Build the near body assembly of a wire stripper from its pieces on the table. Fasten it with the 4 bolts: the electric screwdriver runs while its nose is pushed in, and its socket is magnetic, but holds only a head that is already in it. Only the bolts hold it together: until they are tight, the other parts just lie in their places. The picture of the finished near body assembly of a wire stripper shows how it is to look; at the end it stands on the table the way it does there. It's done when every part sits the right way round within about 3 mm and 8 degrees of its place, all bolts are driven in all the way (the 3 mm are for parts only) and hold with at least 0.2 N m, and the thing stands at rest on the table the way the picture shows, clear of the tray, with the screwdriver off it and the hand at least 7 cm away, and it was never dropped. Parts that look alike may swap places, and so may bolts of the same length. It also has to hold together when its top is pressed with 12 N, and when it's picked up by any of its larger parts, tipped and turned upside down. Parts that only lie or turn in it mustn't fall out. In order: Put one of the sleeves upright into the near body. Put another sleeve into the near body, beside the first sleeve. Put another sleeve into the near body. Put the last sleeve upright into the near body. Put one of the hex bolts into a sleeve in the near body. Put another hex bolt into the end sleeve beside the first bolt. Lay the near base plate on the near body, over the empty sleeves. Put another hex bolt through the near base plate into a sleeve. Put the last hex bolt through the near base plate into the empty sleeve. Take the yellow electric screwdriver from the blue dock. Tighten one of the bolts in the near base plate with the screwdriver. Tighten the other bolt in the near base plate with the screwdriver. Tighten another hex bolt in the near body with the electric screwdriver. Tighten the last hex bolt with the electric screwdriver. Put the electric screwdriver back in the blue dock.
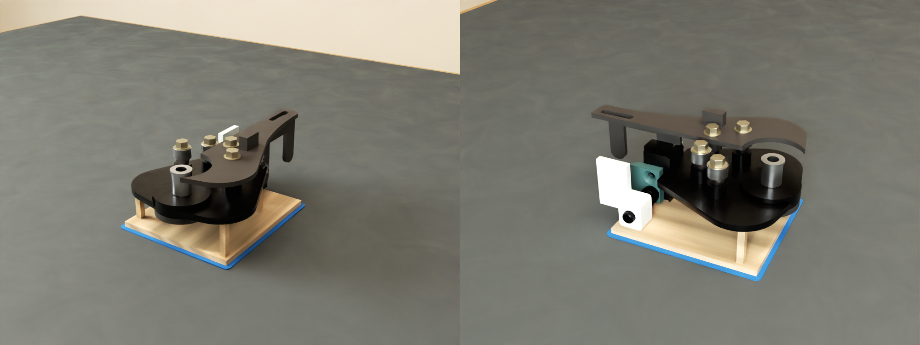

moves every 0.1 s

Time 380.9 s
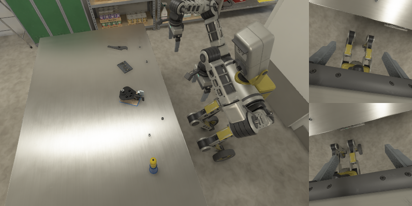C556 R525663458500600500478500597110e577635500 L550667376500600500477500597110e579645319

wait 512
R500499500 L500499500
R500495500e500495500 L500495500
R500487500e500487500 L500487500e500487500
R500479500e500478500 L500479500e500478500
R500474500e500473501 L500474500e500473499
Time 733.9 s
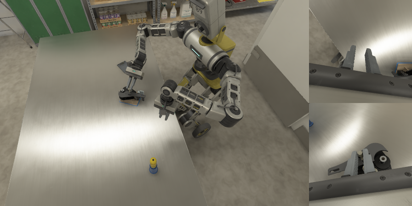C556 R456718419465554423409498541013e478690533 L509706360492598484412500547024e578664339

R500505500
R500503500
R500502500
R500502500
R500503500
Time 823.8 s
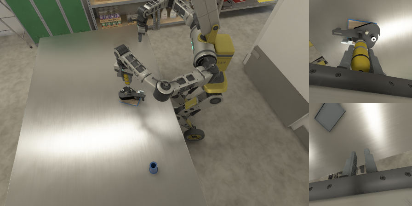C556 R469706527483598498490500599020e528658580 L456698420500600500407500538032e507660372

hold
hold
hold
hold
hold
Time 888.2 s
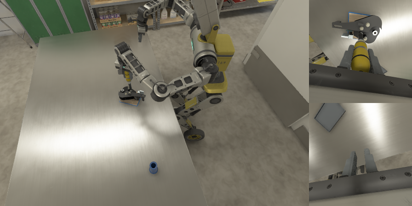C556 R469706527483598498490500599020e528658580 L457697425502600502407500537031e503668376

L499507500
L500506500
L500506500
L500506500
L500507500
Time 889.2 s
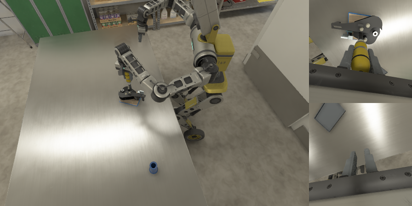C556 R469706527483598498490500599020e528658580 L457699425502600502407501537031e504669376

hold
L500508500
hold
L499509500
hold
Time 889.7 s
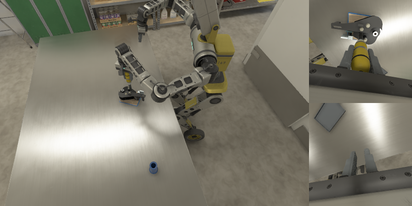C556 R469706527483598498490500599020e528658580 L457700425501600502407500537031e504669375

hold
hold
L500508500
L500508500
L500509500
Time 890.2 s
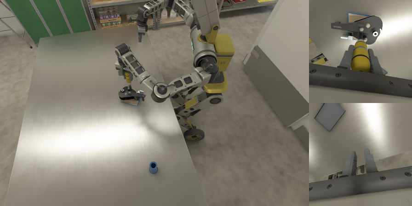C556 R469706527483598498490500599020e528658580 L457700425501600502407500537031e504670375

hold
hold
hold
L499509500
hold
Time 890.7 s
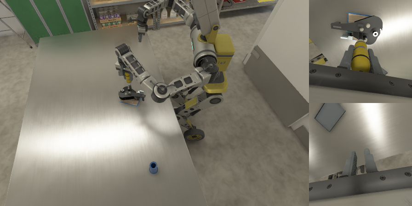C556 R469706527483598498490500599020e528658580 L457700425501600502407500537031e504670375

hold
L500509500
hold
hold
hold
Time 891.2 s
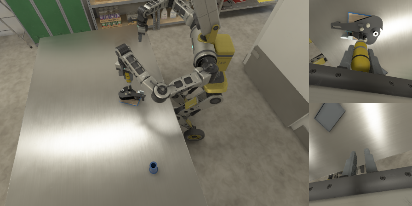C556 R470706527483598498490500599020e528658580 L457700425501600502407500537032e504670375

hold
L499509499
L499510499
hold
hold
hold
L499509500
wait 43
L499508499
L499505499
L499499499
L499490500
L497486503
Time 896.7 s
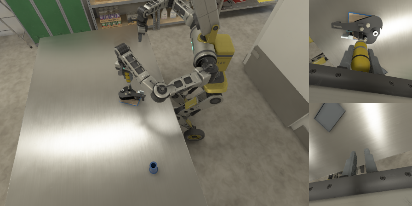C556 R469706527483598498490500599020e528658580 L457699425502600502407501537032e504669376

L492485510
L490492515
L492500511
L496502505
L499501502
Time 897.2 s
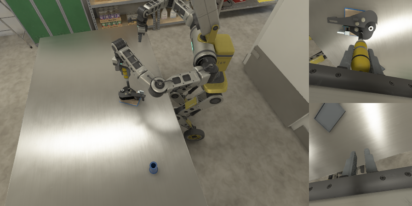C556 R469706527483598498490500599020e528658580 L453696430502600502407501537032e501667382

hold
L500500500
hold
hold
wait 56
L500502501
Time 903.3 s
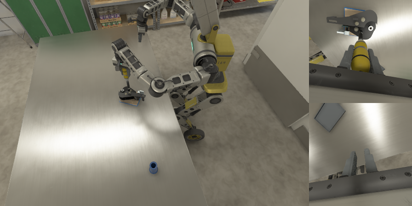C556 R469706527483598498490500599020e528658580 L453696430502600502407501537032e501667382

L500505501
L500507500
L500509499
hold
L499506499
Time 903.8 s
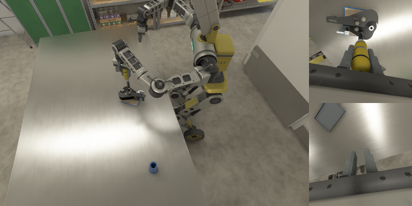C556 R469706527483598498490500599020e528658580 L454698430502600503407501537032e501668381

L499507500500500500500
L499507501
L500508500
hold
hold
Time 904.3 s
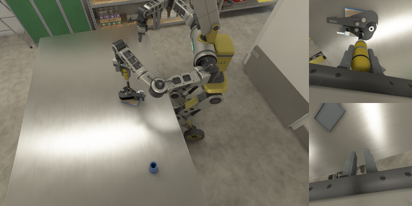C556 R470706527483598498490500599020e528658580 L454698430502600502407501537032e501667382

hold
L500508501
hold
hold
L499509499
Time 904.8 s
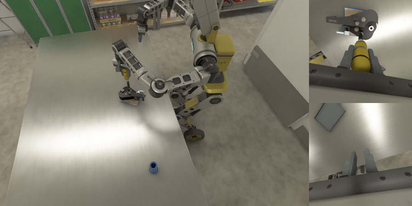C556 R470706527483598498490500599020e528658580 L454698430502600502407501537031e501668381

hold
hold
hold
hold
hold
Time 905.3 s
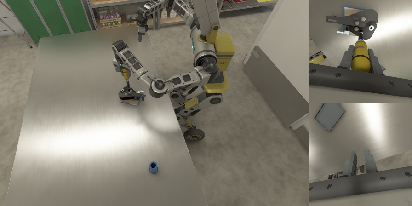C556 R470706527483598498490500599020e528658580 L454698430503600503407501537032e501668381

L498509499
hold
L501509501
hold
L501509498
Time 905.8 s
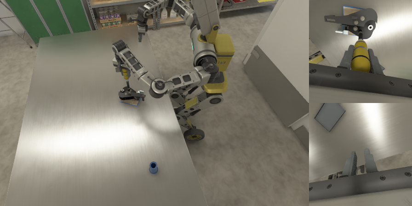C556 R470706527483598498490500599020e528658580 L453698431501600504407500537032e501668381

hold
L499510498
hold
L500509501
hold
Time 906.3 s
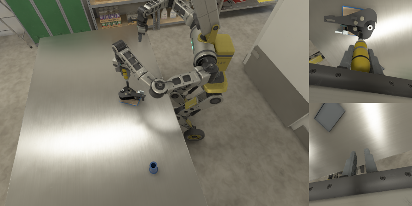C556 R469706527483598498490500599020e528658580 L453698431501600504407499537032e501668381

hold
hold
hold
hold
hold
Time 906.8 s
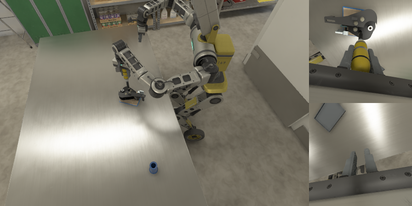C556 R469706527483598498490500599020e528658580 L453698431501600504407499537032e501668381

L501509499
hold
L500510498
hold
L498510500
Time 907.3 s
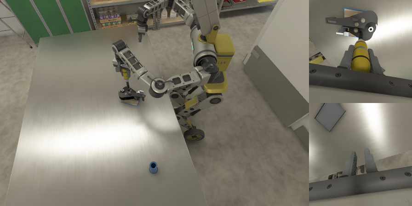C556 R469706527483598498490500599020e528658580 L453698430501600502407500537031e501668381

L500509501
hold
hold
hold
hold
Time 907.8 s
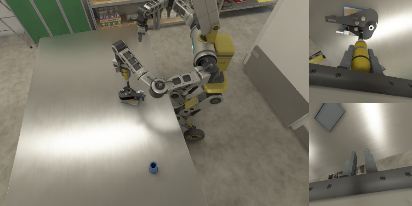C556 R470706527483598498490500599020e528658580 L453698430502600504407501537031e501668381

L499509499
hold
hold
hold
hold
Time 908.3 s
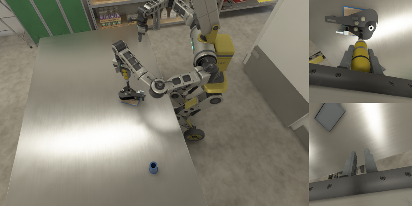C556 R469706527483598498490500599020e528658580 L453699430502600504407500537031e501668381

hold
hold
hold
hold
hold
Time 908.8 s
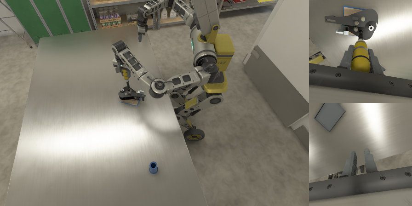C556 R469706527483598498490500599020e528658580 L453699430502600503407500537031e501668381

hold
hold
hold
hold
hold
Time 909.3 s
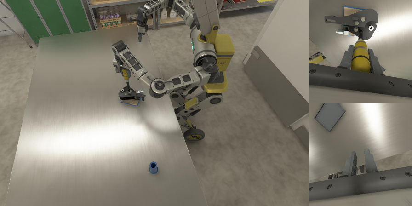C556 R469706527483598498490500599020e528658580 L453699430502600503407501537031e501668381

hold
hold
L499506499
L499507498
L499508498
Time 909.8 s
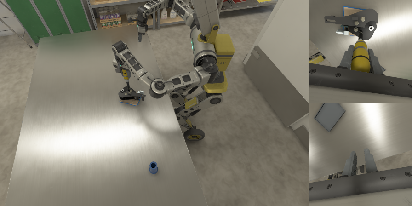C556 R469706527483598498490500599020e528658580 L453700430502600504407501538031e501669381

hold
L500508498
L500506498
L499507498
L499507498
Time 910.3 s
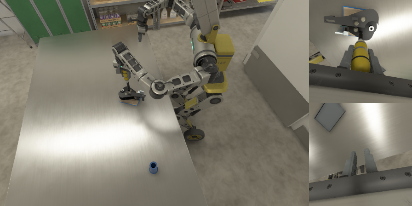C556 R469706527483598498490500599020e528658580 L453701430502600504407501537032e501669381

L499508498
L500508498
L499508498
L499509498
hold
hold
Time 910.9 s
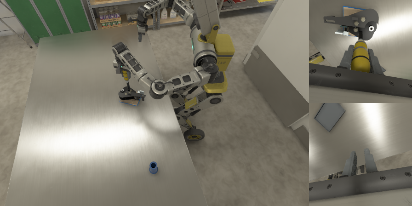C556 R470706527483598498490500599020e528658580 L453701430502600504407500538032e501669381

L499510498
hold
L499509498
hold
hold
hold
hold
L499510498
hold
hold
L499509498
hold
hold
hold
hold
hold
L499510498
hold
hold
hold
hold
hold
hold
Le501500498
hold
hold
L499509498
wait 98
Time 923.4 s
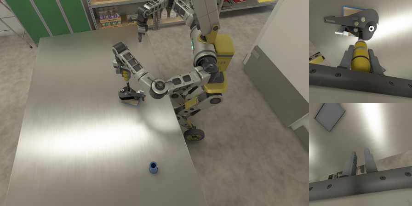C556 R470706527483598498490500599020e528658580 L453701430502600504407500538032e501669380

L499503498e501496499
Re500498500 L500496497e502488498
L501489494e503482496
L503484487e506479491
L509483471e514479479
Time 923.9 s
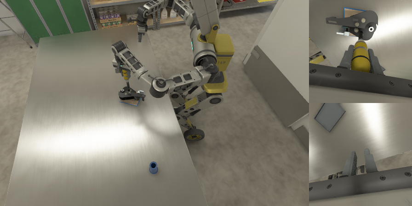C556 R469706527483598498490500599020e528657580 L454697428502600503407501537032e503662378

L514489459
L516494450e526493463
L516494449e529492464
L517496449
L517498448
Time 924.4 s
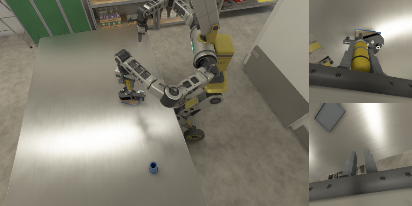C556 R469706527483598498490500599020e528658580 L462693403502600503407500537032e516658360

L518499447
L518498448
L517497449
L517498449
L518499449
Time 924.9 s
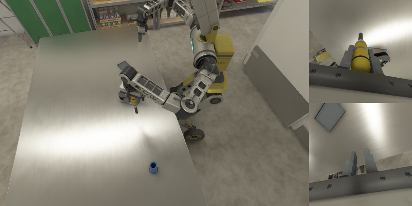C556 R469706527483598498490500599020e528658580 L471693375502600503407501538032e532662347

L518499448
L517498448
L517498449
L517498449
L516498448
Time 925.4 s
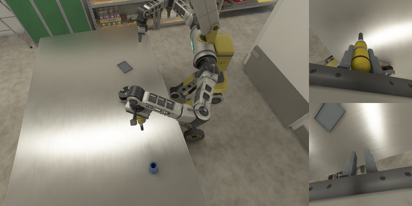C556 R469706527483598498490500599020e528658580 L480692347502600503407501537032e545665340

L516498448
L517498448
L517498448499500501500
L517499449
L516500450
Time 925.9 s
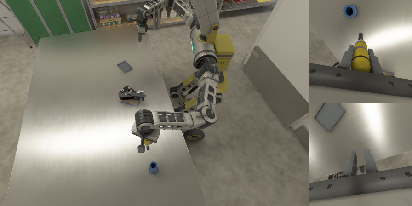C556 R469706527483598498490500599020e528658580 L489692320501600503407500538032e551666338

L515502452e498494501
L512506461
L509511473
L504520486
L501527495
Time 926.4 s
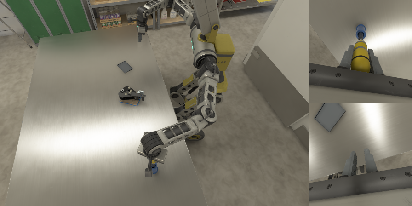C556 R469706527483598498490500599020e528657580 L495697302501600503407500537032e551665338

L500531499
L500531500
L500530501
L500529501
L500523500
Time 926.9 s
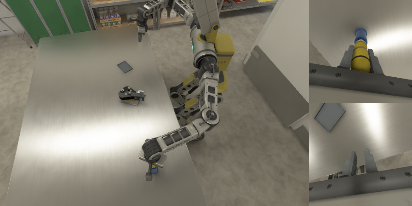C556 R469706527483598498490500599020e528657580 L495714302501600502407500538032e555669337

L500517500
L500518499
L500518499
hold
hold
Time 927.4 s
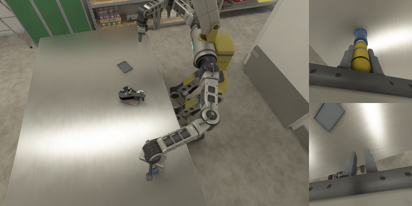C556 R470706527483598498490500599020e528657580 L495716302501600503407500538032e556670337

hold
L500508497500500499519
hold
L500508498
hold
L500500500
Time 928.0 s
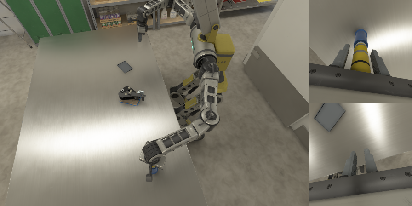C556 R469706527483598498490500599020e528657580 L495718302502600503407501538051e555670337

L500496499
L499488499
L499475500
L499466500
L500462499
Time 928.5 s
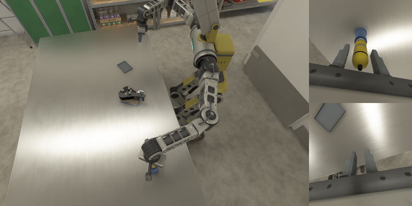C556 R469706527483598498490500599020e528657580 L494709301502600503407501538051e553668338

L500466499499500500500
L500475500
L500486500500500500500
L500494500
hold
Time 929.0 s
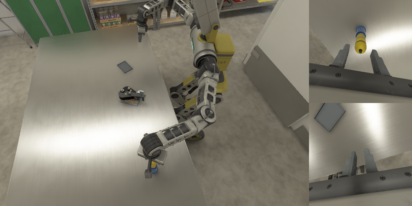C556 R469706527483598498490500599020e528657580 L494697301501600502407500538051e550666339

hold
hold
Le497507501
hold
hold
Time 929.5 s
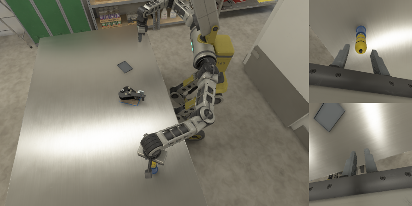C556 R469706527483598498490500599020e528659580 L495697301502600502407500538051e549668339

hold
hold
hold
hold
hold
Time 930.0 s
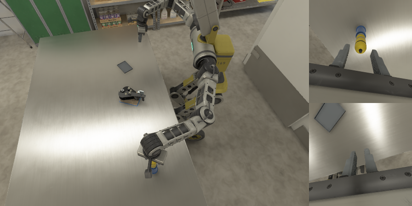C556 R469706527483598498490500599020e528658580 L495697301501600502407500538051e549667339

hold
hold
hold
hold
hold
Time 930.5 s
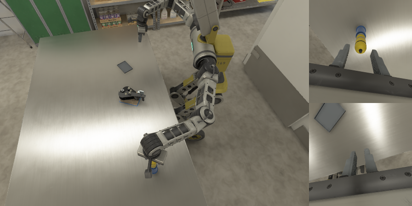C556 R469706527483598498490500599020e528659580 L495697301502600502407501538051e549667339

done
